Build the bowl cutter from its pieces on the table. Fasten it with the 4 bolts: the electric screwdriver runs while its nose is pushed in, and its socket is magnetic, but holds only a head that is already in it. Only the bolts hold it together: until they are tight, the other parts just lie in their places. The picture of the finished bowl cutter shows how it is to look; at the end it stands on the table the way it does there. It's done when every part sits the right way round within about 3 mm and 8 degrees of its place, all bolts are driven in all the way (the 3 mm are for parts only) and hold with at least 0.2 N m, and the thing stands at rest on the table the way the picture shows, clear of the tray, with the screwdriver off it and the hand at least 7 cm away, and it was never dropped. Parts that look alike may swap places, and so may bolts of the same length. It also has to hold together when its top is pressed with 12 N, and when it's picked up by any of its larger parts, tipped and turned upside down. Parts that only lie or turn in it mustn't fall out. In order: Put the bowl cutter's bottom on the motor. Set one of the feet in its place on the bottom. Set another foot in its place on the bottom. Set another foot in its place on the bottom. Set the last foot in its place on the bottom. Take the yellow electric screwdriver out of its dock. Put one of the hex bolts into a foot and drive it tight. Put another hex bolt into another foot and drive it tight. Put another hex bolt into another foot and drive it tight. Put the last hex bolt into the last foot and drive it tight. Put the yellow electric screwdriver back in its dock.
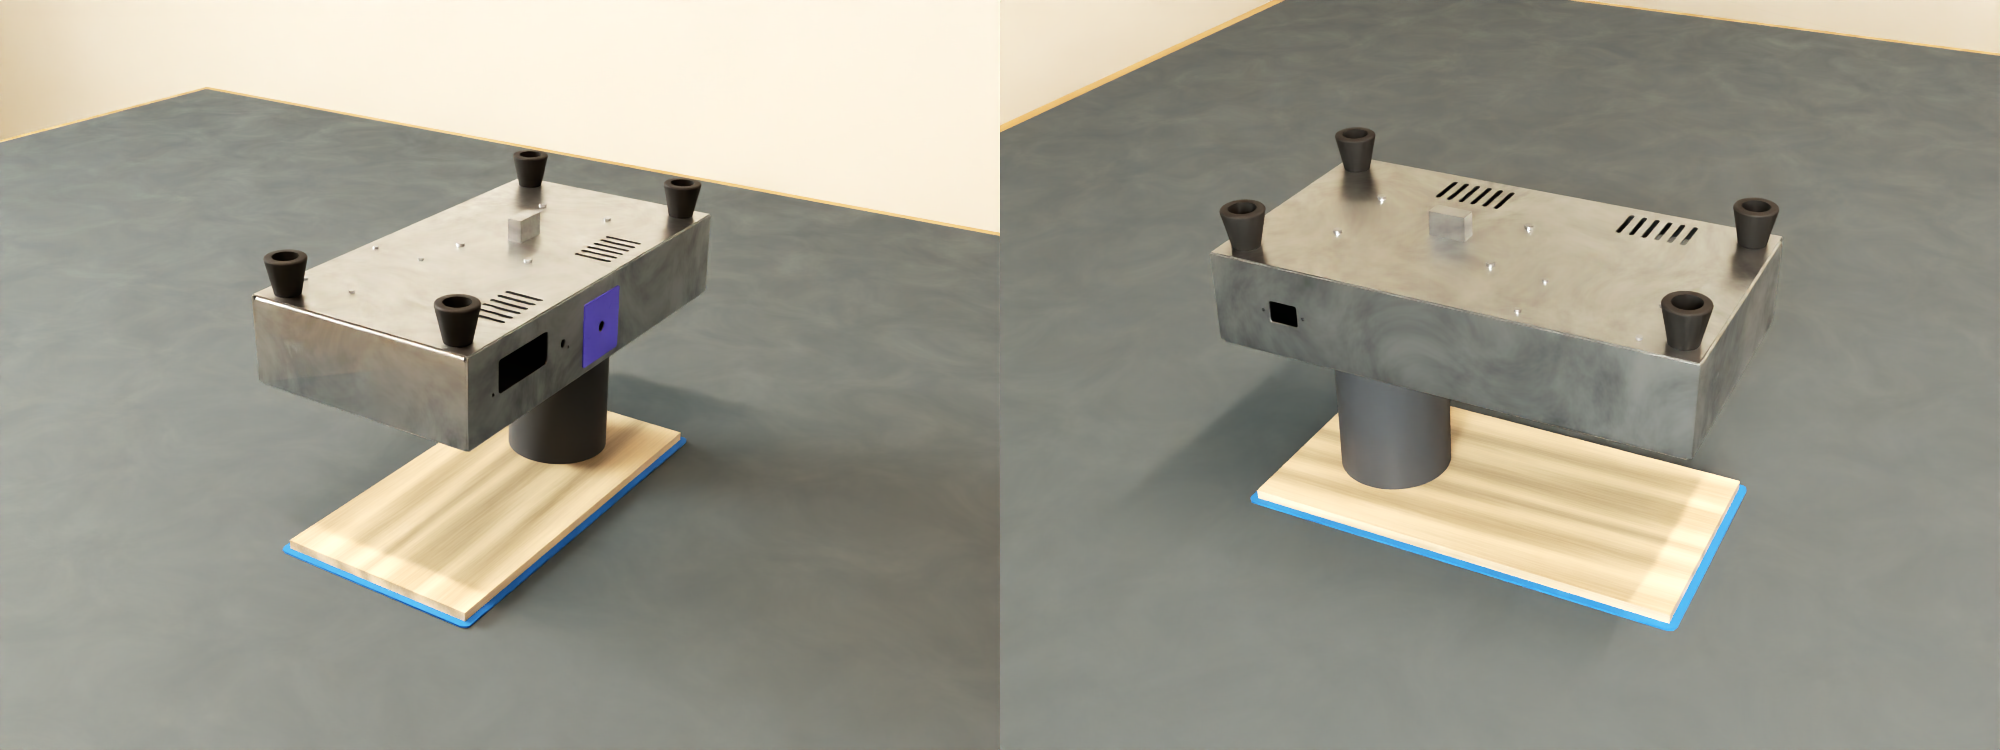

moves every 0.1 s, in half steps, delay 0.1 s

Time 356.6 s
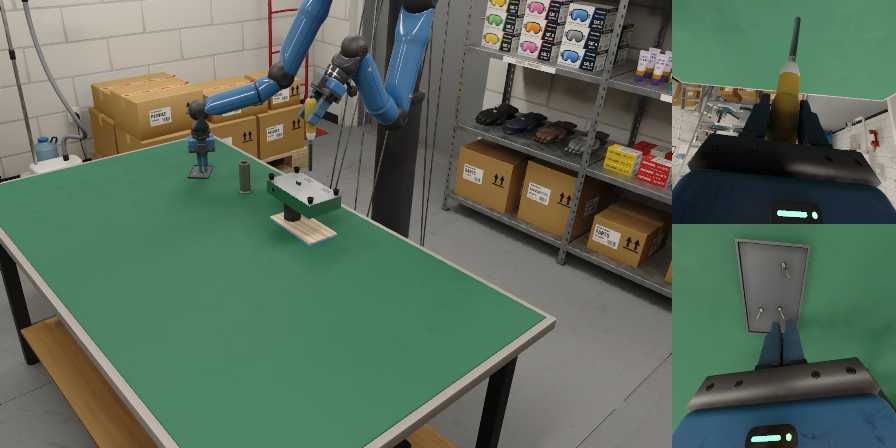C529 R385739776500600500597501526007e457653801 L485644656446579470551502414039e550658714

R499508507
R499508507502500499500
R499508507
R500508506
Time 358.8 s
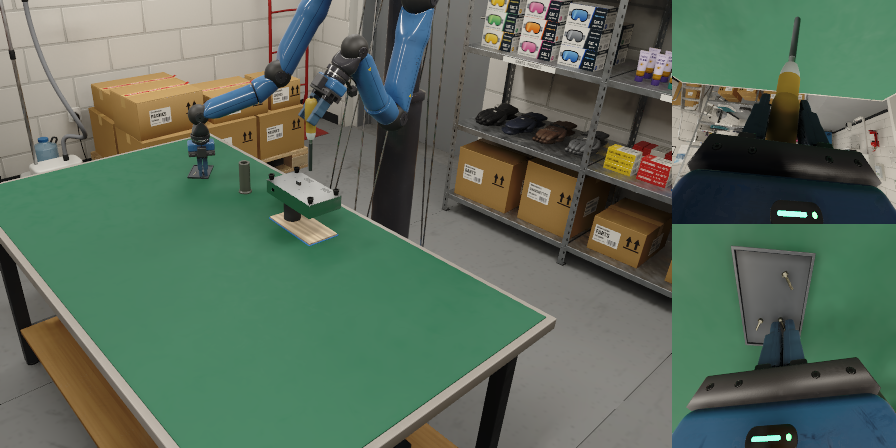C529 R385743778500600500597500526007e454651800 L485644656446579470551502414039e550658714

hold
hold
hold
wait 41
R500496500499502503500
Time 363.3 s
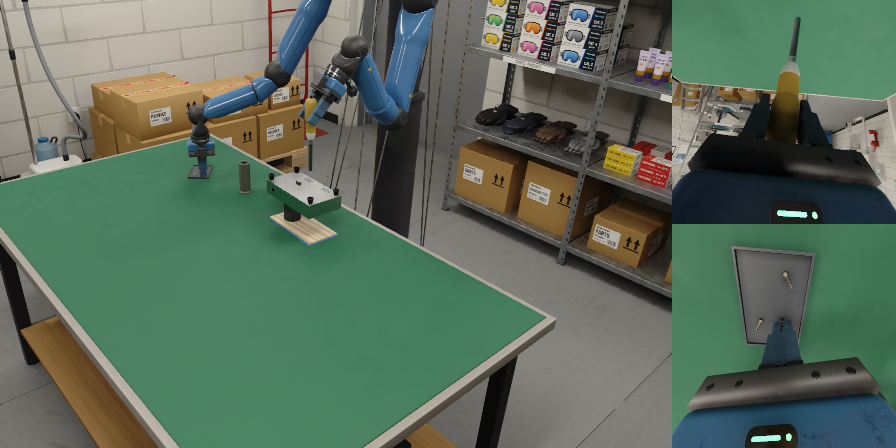C529 R384743777500600500597500526002e454651800 L485644656446579470551502414039e550658714

R497478499491508514500
R500456489484514524500
R514438471474520526500
R529430449466526522500
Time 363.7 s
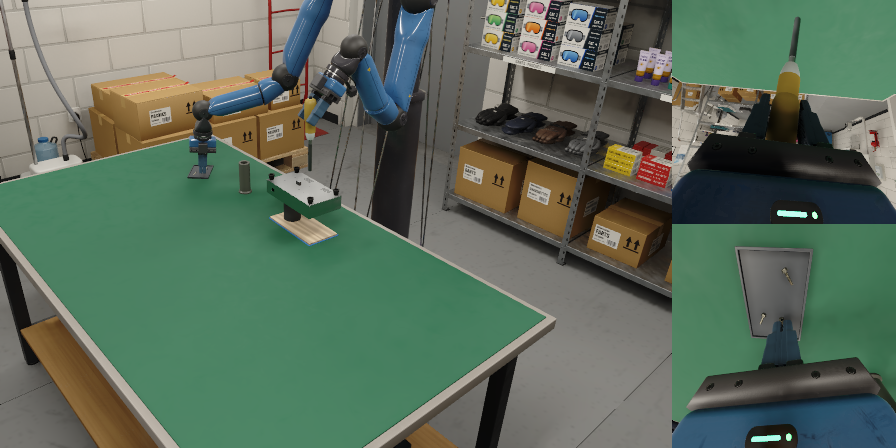C529 R384740777493600496597508521002e463656804 L485644656446579470551502414039e550658714

R545442435464528512500
R556458424463526500500
R559464421461528490500
R561464420458530482500
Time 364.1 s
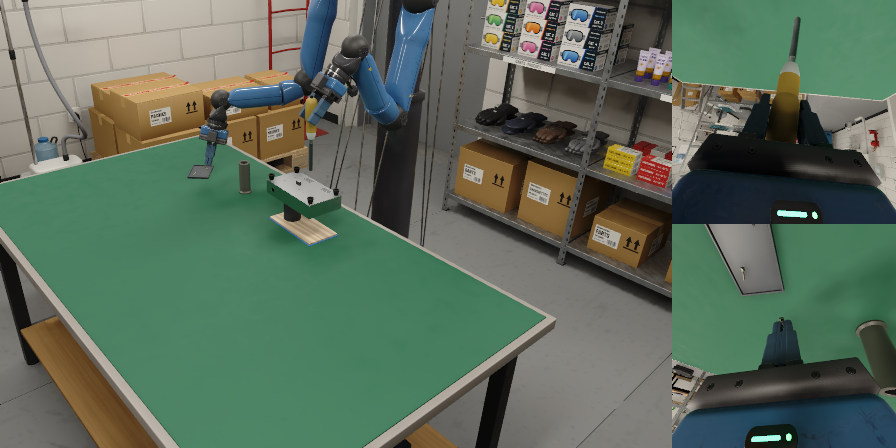C529 R394726763478593472598521495002e480660808 L486644656446579470551502414039e550658714

R565464420457530474500
R568464421458530470500
R566462422457532463500
R566462422459532456500
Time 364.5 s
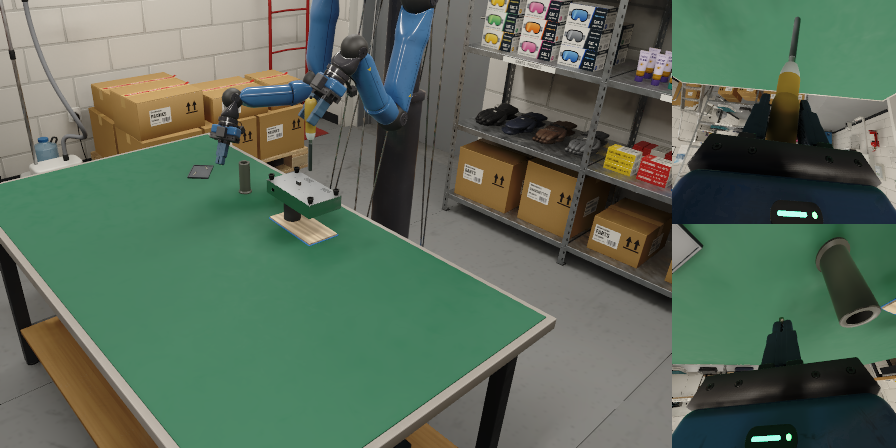C529 R408718745485585449595498469002e489661811 L485644656446579470551502414039e550658714

R568460421461530451500
R568460421463528446500
R563462425468526442500
R562464428472522440500
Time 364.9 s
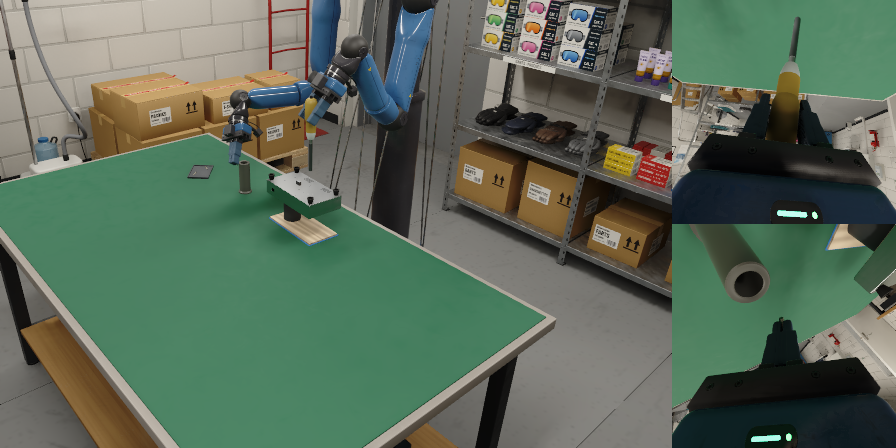C529 R423709728499570429577455454002e492662812 L485644656446579470551502414039e550658714

R564464427475520437500
R564464427478518435500
R562468428484514433500
R561470431487510430500
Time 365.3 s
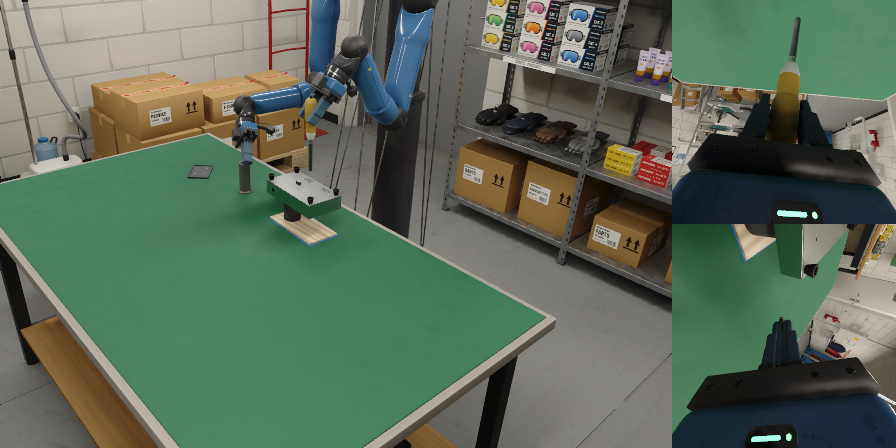C529 R437702712516553416538419456002e491661811 L485644656446579470551502414039e550658714

R561470431491508428500
R561472432495506429500
R563474432498502430500
R563476432502500430500
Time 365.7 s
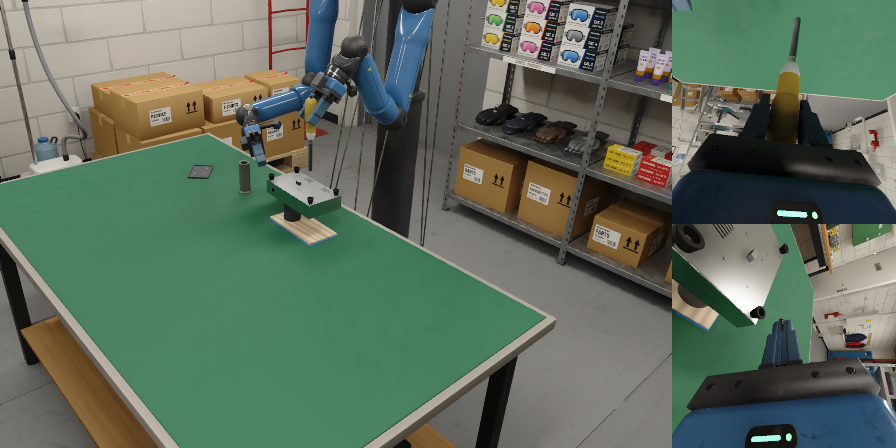C529 R449696699531536412494409460002e486661806 L485644656446579470551502414039e550658714

R566480433509498430500
R566484433514496432500
R565488431518494432500
R564494429521492434500
